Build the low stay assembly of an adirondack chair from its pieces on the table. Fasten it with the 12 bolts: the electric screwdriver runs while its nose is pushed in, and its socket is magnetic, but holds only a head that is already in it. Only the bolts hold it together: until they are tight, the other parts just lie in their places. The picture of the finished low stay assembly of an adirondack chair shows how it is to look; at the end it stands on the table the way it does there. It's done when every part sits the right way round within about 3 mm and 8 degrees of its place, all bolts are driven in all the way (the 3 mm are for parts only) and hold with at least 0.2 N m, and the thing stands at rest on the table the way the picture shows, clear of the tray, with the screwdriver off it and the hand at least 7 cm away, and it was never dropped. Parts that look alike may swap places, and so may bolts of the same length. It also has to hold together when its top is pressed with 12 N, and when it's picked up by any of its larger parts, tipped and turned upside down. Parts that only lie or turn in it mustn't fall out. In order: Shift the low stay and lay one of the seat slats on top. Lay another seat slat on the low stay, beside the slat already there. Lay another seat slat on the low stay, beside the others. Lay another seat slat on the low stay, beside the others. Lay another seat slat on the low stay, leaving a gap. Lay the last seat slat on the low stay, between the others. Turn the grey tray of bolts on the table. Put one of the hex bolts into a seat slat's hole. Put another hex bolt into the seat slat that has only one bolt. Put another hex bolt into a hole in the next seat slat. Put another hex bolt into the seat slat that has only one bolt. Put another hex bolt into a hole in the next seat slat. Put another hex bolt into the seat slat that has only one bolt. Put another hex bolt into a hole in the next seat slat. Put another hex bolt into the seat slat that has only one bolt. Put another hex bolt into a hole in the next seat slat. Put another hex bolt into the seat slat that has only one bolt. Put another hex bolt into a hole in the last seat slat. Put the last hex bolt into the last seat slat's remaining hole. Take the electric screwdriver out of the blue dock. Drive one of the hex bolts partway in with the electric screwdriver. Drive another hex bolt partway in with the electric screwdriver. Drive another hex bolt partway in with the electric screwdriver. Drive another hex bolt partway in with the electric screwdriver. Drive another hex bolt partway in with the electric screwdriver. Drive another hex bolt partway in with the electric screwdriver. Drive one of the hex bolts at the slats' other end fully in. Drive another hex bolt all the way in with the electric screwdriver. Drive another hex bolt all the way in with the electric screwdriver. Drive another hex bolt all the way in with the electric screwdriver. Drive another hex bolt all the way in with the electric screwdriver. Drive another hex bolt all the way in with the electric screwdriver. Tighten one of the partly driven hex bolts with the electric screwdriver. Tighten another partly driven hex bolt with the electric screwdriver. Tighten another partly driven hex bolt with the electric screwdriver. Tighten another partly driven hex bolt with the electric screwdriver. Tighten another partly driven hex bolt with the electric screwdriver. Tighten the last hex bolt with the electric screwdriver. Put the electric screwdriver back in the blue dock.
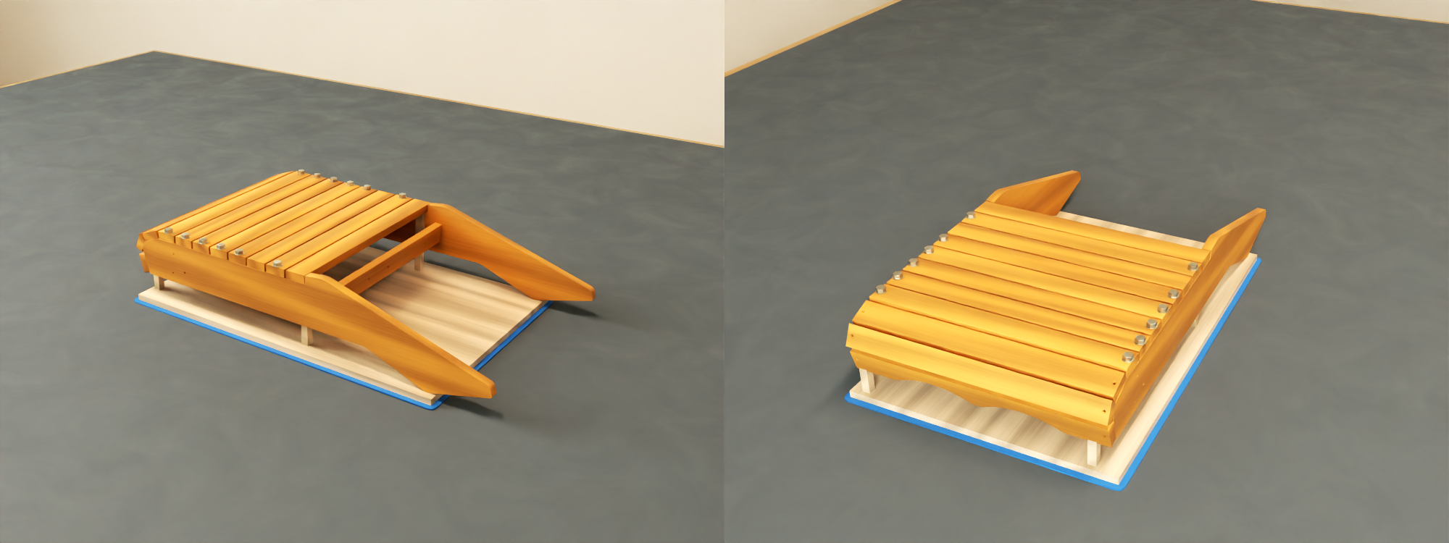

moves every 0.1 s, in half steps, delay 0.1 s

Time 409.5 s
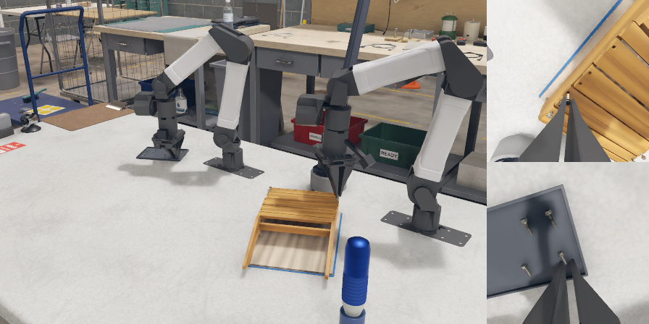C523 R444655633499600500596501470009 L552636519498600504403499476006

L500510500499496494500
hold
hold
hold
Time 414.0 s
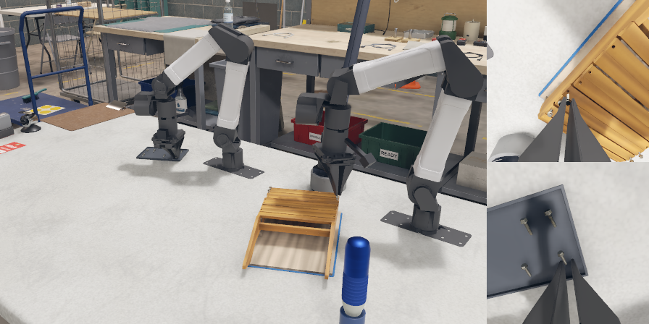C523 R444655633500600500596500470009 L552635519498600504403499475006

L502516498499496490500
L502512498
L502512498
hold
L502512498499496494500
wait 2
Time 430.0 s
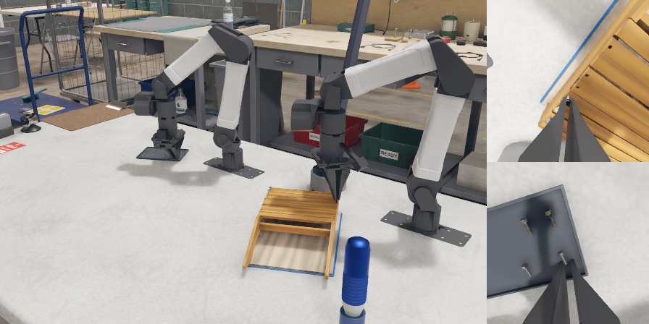C523 R444655633500600500596500470009 L552638519503600502401503483006

L499512508502506496500
L499512512504508496500
L497512514
L496514517506510497500
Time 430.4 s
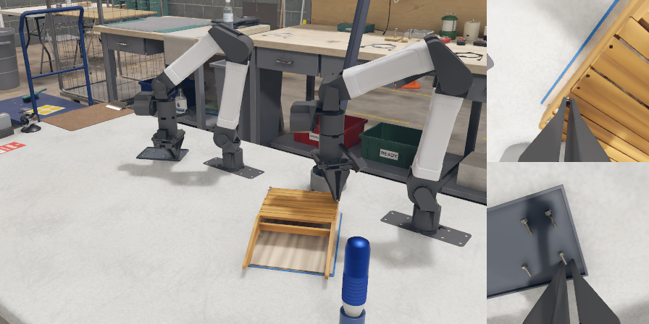C523 R444655633500600500596500470009 L552638519504600502401505485006

L496514519
L496512521508510497500
L494512523
L494512525510508499500
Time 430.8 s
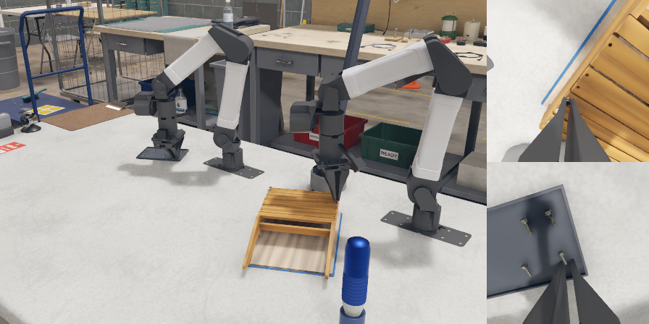C523 R444655633500600500596500470009 L552638519505600502401505486006

L499510514506502497500
L502506502502496496500
L504506500502494496500
hold
hold
L502506502
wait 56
R502508502500500498491 L502506502502496496514
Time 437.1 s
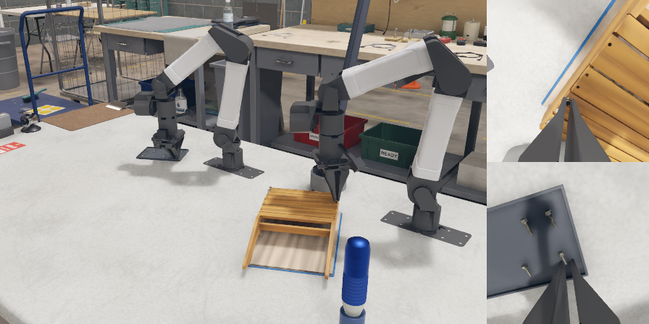C523 R444655633500600500595500470009 L552638519505600501401505486006

L502502502502498498510
L500498502500500500500
hold
hold
hold
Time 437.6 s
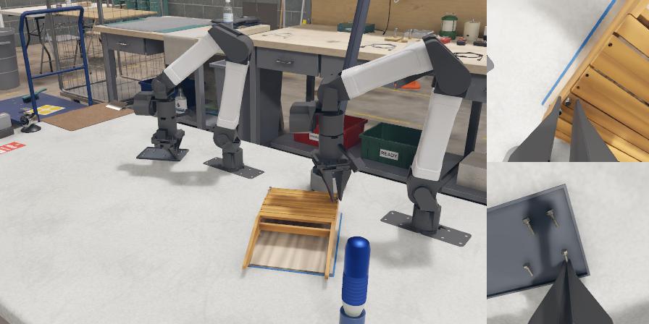C523 R443655633499600500596501470001 L552638519505600501401505486016

R506506501
R506492497498504498500
R505474493496510500500
R506458477492518501500 L498490502502500504500
R503444455488530501500 L498484502503500510500
R498436426484544502500 L496478502503500512500
R499436394478558500500 L496474502506498516500
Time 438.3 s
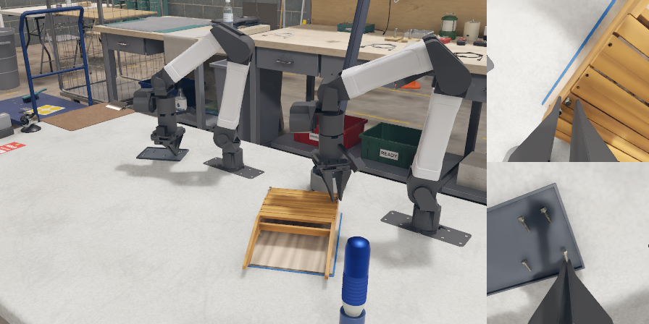C523 R444651631499600498594500465001 L552638519505600501401505486016

R508446362473568491500 L496470500505494514500
R518456341470578481500 L496468500503488510500
R527460334469582475500 L494466501501474508500
R535462332471582469500 L486464499499458510500
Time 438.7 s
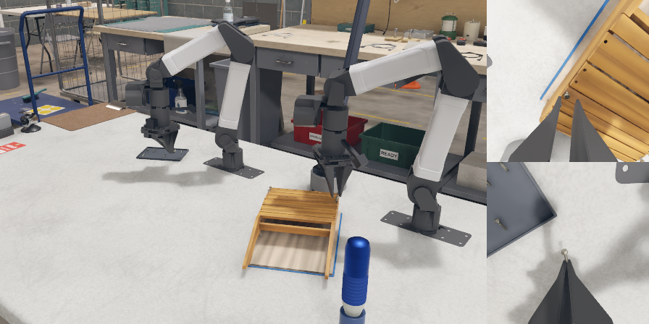C523 R442644614498599489584495446001 L551635519500600502401500485016

R545462335474580464500 L466464505500438520500
R552456336478576462500 L447472509503420528500
R556452339480574460500 L435478515507406533500
R558450343484572457500 L424482522512396537500
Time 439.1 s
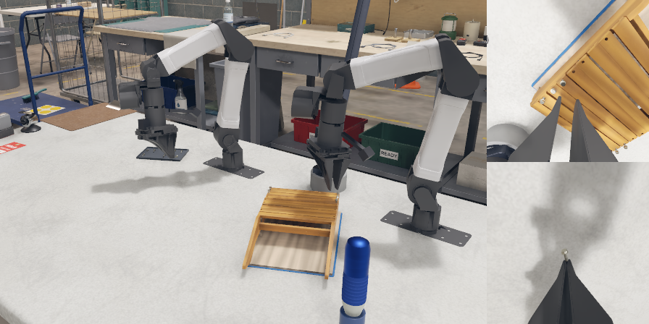C523 R447640592505597477564479426001 L549631520492600503407494463016

R569450348487570453500 L418482526516392541500
R577450351491568449500 L416478529520392542500
R586450355494566444500 L415476531524392542500
R592448360500566442500 L413472533529394543500
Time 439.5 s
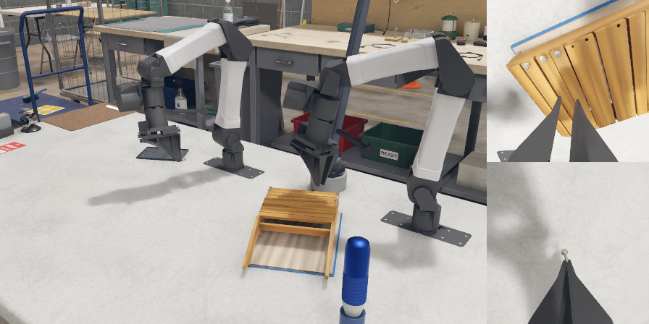C523 R455634573515594469540466415001 L541630523477597502433486427016

R597448363504564439500 L409472535535396543500
R599446365506562439500 L405470536538398542500
R603446371510560439500 L399468538542398542500
R606448379516556440500 L395468537544400542500
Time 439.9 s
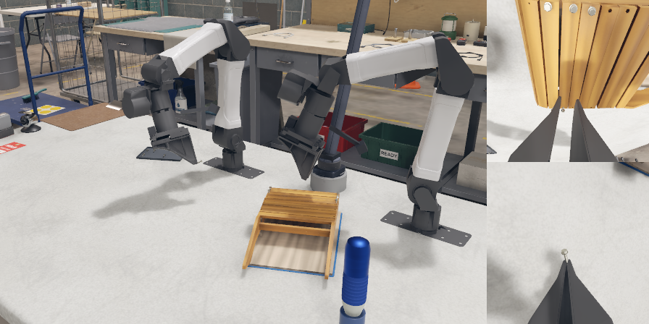C523 R468629555529589465512461409001 L532627528461592502471490405016

R600454393517548446500 L397476537548402541500
R587460411517538454500 L403486534550404537500
R564470433513526467500 L405486534554406537500
R540478456506514479500 L405486532556406537500
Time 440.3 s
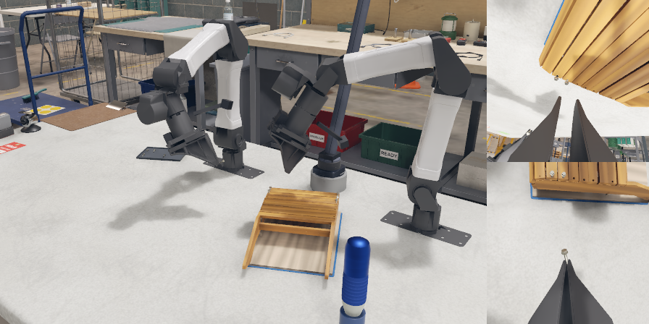C523 R483624543542584466488468406001 L521625534447585501510508401016

L404486528560408536500
R508488477497504494500 L402486524564410538500
L402484520568414539500
L399482518571418541500
